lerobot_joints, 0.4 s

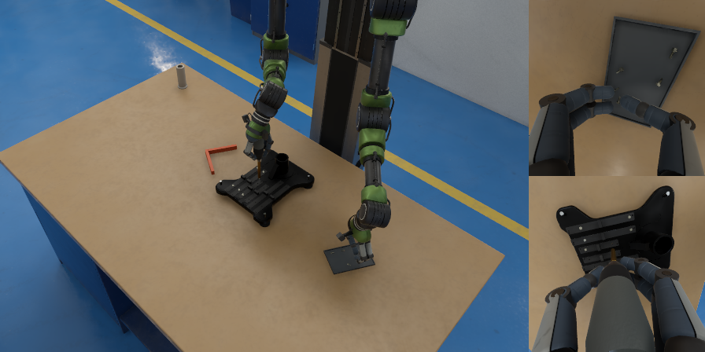R joints -41 -2 111 -26 -83 -136, 404 7 195, -8 -1 -100, -99 10 8, 19, tips 0 -23 145, 12 13 146, -12 13 146. L joints 39 8 72 13 -103 26, 409 465 31, 12 20 -97, -41 -88 -23, 7, tips 0 13 130, 12 -12 131, -12 -11 131. Torso joints 748. Base. Camera 1298 857 1330, -52 -48 -71, -69 72 2
{"right_j1.pos": -41.1, "right_j2.pos": -2.4, "right_j3.pos": 110.5, "right_j4.pos": -25.9, "right_j5.pos": -83.3, "right_j6.pos": -136.1, "right_grip.pos": 15, "right_thumb_x.pos": 0.0, "right_thumb_y.pos": -23.2, "right_thumb_z.pos": 144.5, "right_index_x.pos": 11.5, "right_index_y.pos": 12.9, "right_index_z.pos": 145.7, "right_middle_x.pos": -11.5, "right_middle_y.pos": 13.0, "right_middle_z.pos": 146.3, "left_j1.pos": 38.5, "left_j2.pos": 8.1, "left_j3.pos": 71.7, "left_j4.pos": 13.0, "left_j5.pos": -102.9, "left_j6.pos": 25.9, "left_grip.pos": 6, "left_thumb_x.pos": 0.0, "left_thumb_y.pos": 12.9, "left_thumb_z.pos": 129.9, "left_index_x.pos": 11.5, "left_index_y.pos": -11.7, "left_index_z.pos": 130.5, "left_middle_x.pos": -11.5, "left_middle_y.pos": -11.2, "left_middle_z.pos": 130.8, "t1.pos": 747.6, "forward.pos": 0.0, "left.pos": 0.0, "turn_left.pos": 0.0}

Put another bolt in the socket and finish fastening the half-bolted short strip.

{"right_j1.pos": -41.5, "right_j2.pos": -3.5, "right_j3.pos": 108.5, "right_j4.pos": -27.0, "right_j5.pos": -80.5, "right_j6.pos": -135.1, "right_grip.pos": 3, "right_thumb_x.pos": 0.0, "right_thumb_y.pos": -0.2, "right_thumb_z.pos": 135.4, "right_index_x.pos": 11.5, "right_index_y.pos": -4.1, "right_index_z.pos": 137.6, "right_middle_x.pos": -11.5, "right_middle_y.pos": -7.5, "right_middle_z.pos": 136.7, "left_j1.pos": 38.1, "left_j2.pos": 9.1, "left_j3.pos": 68.5, "left_j4.pos": 10.6, "left_j5.pos": -100.2, "left_j6.pos": 25.0, "left_grip.pos": 6, "left_thumb_x.pos": 0.0, "left_thumb_y.pos": 12.1, "left_thumb_z.pos": 129.9, "left_index_x.pos": 11.5, "left_index_y.pos": -11.8, "left_index_z.pos": 130.4, "left_middle_x.pos": -11.5, "left_middle_y.pos": -11.3, "left_middle_z.pos": 130.7, "t1.pos": 747.7, "forward.pos": 0.0, "left.pos": 0.0, "turn_left.pos": 0.0}
